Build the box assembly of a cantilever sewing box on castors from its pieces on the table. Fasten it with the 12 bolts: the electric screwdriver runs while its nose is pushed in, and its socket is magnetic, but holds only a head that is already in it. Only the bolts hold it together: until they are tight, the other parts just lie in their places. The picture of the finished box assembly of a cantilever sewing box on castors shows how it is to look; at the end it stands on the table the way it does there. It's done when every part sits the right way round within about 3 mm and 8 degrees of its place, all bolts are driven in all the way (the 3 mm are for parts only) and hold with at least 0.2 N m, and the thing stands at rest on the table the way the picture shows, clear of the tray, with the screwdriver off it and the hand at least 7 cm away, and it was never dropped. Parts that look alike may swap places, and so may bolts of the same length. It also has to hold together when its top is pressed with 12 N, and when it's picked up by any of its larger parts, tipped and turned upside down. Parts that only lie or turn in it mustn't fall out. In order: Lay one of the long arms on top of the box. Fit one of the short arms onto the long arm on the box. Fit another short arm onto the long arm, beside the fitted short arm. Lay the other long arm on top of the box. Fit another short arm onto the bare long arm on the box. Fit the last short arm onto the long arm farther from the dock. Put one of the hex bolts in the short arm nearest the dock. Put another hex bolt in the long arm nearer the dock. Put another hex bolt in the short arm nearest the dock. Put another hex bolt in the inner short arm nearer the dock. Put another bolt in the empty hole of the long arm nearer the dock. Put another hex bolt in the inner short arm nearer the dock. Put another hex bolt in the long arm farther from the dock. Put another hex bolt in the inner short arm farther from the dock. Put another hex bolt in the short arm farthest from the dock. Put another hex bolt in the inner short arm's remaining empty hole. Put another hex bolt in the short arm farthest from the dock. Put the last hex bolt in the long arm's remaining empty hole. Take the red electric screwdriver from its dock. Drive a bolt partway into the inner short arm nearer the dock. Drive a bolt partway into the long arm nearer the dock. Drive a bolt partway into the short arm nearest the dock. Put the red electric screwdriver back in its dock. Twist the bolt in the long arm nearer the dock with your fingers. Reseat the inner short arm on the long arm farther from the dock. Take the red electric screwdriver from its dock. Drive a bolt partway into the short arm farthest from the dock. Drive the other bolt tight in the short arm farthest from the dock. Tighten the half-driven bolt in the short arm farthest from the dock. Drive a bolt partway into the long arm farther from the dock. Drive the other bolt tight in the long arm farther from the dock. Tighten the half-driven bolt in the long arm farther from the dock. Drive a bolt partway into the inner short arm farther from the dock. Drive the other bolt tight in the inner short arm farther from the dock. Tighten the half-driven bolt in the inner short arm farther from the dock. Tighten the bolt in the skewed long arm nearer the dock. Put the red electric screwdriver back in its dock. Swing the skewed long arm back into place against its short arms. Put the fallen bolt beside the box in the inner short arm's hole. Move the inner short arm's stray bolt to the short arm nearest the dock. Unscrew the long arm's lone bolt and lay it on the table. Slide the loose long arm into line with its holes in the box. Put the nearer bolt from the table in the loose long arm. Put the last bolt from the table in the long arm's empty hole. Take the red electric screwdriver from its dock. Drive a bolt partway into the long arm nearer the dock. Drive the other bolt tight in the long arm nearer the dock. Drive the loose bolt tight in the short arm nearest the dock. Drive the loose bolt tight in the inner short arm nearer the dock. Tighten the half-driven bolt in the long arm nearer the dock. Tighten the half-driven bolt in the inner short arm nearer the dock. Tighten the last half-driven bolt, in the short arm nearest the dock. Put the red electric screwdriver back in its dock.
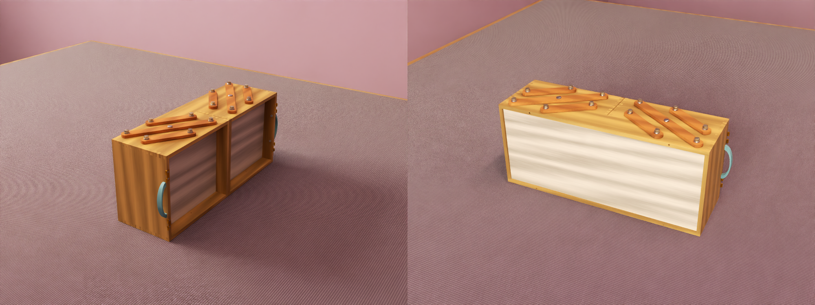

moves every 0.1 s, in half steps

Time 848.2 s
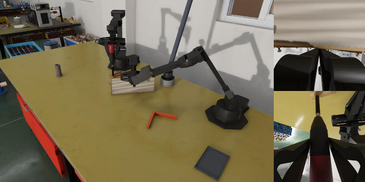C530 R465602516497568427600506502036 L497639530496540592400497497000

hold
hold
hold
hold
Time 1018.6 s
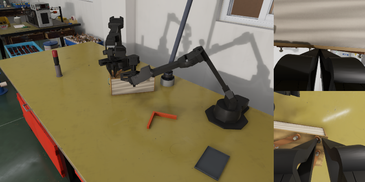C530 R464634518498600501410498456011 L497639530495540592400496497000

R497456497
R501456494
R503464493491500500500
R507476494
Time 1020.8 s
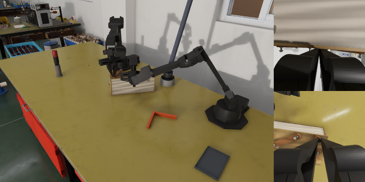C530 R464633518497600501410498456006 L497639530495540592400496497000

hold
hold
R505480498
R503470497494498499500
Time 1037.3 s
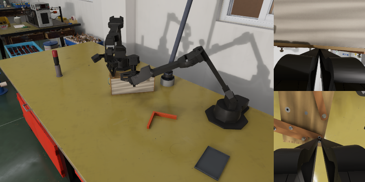C530 R463633519498600501544502410006 L497639530496540592400496497000

hold
hold
hold
hold
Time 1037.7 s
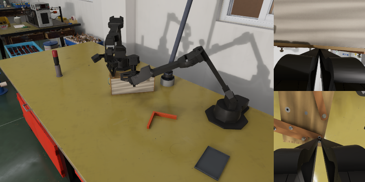C530 R463633519498600501544502410006 L497639530496540592400496497000

hold
hold
hold
hold
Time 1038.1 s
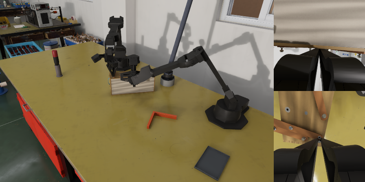C530 R463633519498600501544502410006 L497639530496540592400496497000

hold
hold
hold
hold
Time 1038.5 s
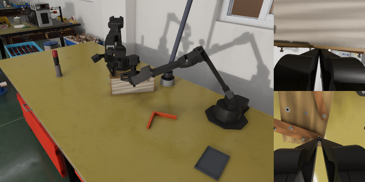C530 R463633519498600501544502410006 L497639530496540592400496497000

hold
hold
hold
hold
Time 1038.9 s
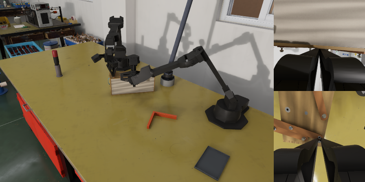C530 R463633519498600501544502410006 L497639530496540592400496497000

hold
hold
hold
hold
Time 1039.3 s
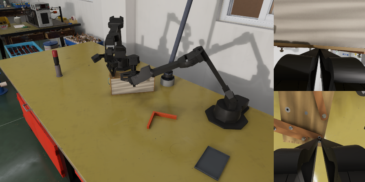C530 R463633519498600501544502410006 L497639530496540592400496497000

hold
hold
R500474491
R501476494
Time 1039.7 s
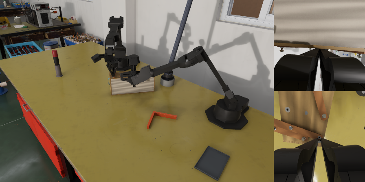C530 R463633519498600501544502410006 L497639530496540592400496497000

R501480494
R499482493
R499484493
R499484493493500501514
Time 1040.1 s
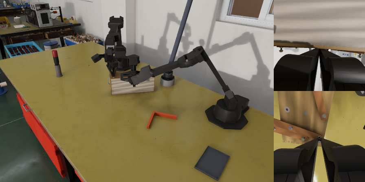C530 R463633518498600500544501410006 L497639530495540592400496497000

R500484496493500501507
hold
R501484498496500500500
hold
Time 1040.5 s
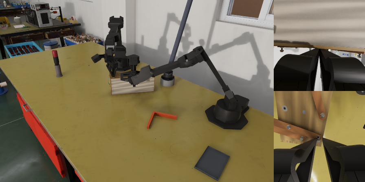C530 R463634518497600499544501410013 L497639530496540592400496497000

hold
hold
hold
hold
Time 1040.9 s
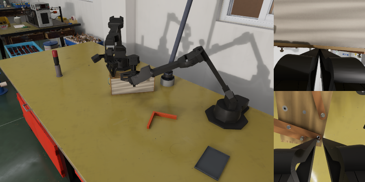C530 R463634518497600500544501410013 L497639530496540592400496497000

hold
hold
hold
hold
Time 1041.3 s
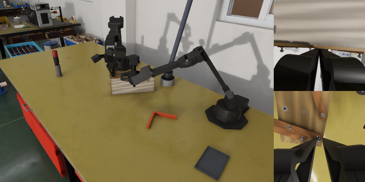C530 R463634518497600500544501410013 L497639530496540592400496497000

hold
hold
hold
hold
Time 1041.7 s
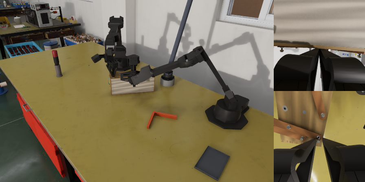C530 R463634518497600500544501410013 L497639530496540592400496497000

hold
hold
hold
hold
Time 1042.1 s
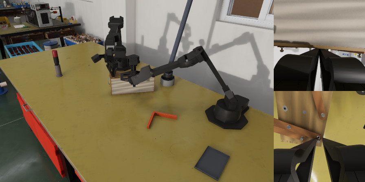C530 R463634518497600500544501410013 L497639530496540592400496497000

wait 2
R498472495494500499500
R496460494491500500500
R494448495
R494438495488498501500
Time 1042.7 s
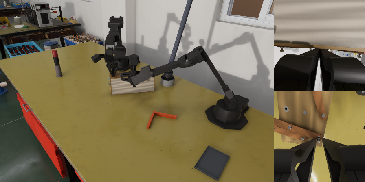C530 R463633518497600500544501410013 L497639530496540592400496497000

R494434504488492501500
R492434512490484502513
R493438525493468501500
R491448540495454502500
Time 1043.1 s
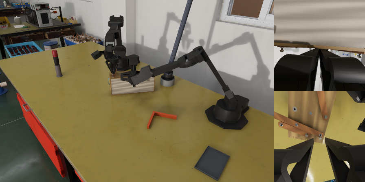C530 R463628520497600499552501414026 L497639530496540592400496497000

R492458558497438503500
R491464568497426503500
R493470576497418503500
R495478579497414503500
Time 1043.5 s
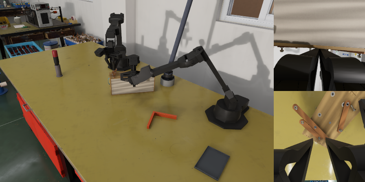C530 R463626528497600500578503437026 L497639530496540592400496497000

R495484579498414504500
R494490576499414502500
R493492569499424502500
R495492559497436501500
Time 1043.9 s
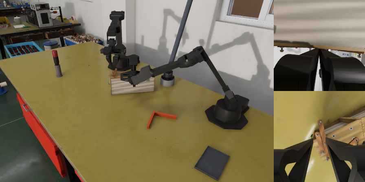C530 R462627542496600501599504488026 L497639530496540592400496497000

R493490545497452501500
R494488532496466500500
R494488519
hold
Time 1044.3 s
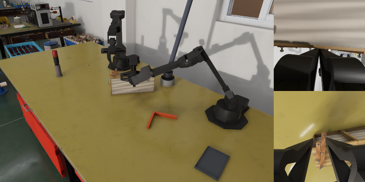C530 R462628548496600501599504511026 L497639530496540592400496497000

hold
hold
hold
hold
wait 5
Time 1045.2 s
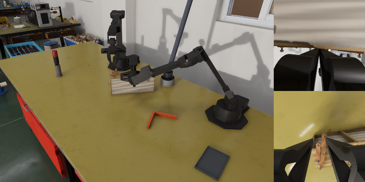C530 R462628549496600501599504512026 L497639530496540592400496497000

hold
hold
hold
hold
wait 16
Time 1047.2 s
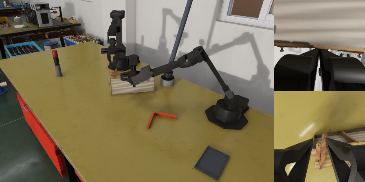C530 R462628549496600501599504512026 L497639530496540592400496497000

hold
hold
hold
hold
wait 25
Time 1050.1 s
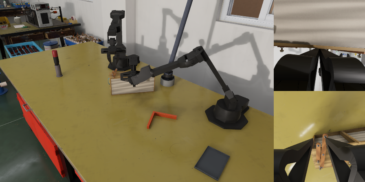C530 R462628549496600501599504512026 L497639530496540592400496497000

hold
hold
hold
hold
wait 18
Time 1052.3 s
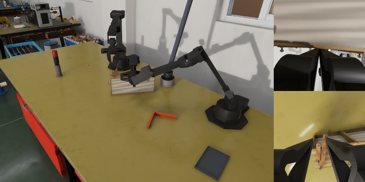C530 R462628549496600501599504512026 L497639530496540592400496497000

R498486499
R503490499496502500500
R507498499496506500500
R514506498497510501500
R519512496497512501500
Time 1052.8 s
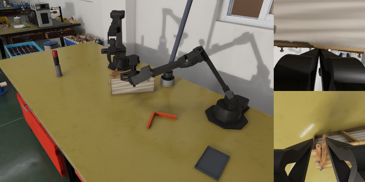C530 R462629549496600500600504508026 L497639530496540592400496497000

R524516495497510501500
R521518496498510499500
R517518497
R510518498
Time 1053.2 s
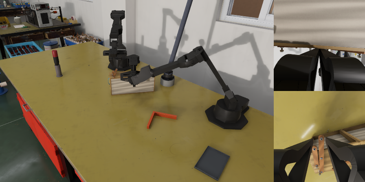C530 R465632548496600501600504502026 L497639530496540592400496497000

R508516497498502499500
R505512498
R505506498
R505502498
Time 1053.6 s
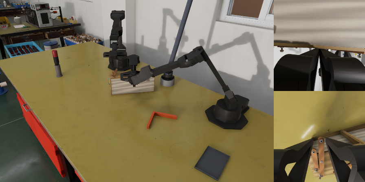C530 R465635548496600501600504502026 L497639530496540592400496497000

hold
R505498498
R505498498497500501474
hold
R505496498
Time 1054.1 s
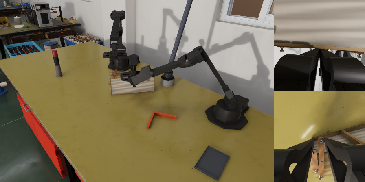C530 R465635548496600500600504502016 L497639530496540592400496497000

hold
hold
hold
hold
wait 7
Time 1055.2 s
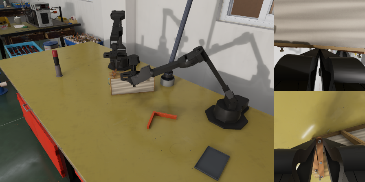C530 R465635548495600500600505502012 L497639530496540592400496497000

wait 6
R501488498
R496484498496500500500
R494482499494500499500
R491480500493500497500
R491482500492500492500
R493486501496500485500
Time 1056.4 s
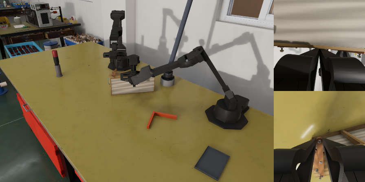C530 R465635548497600500600503502012 L497639530496540592400496497000

R495490502497502477500
R497494503498502471500
R497494503499502469500
R497494503499502473500
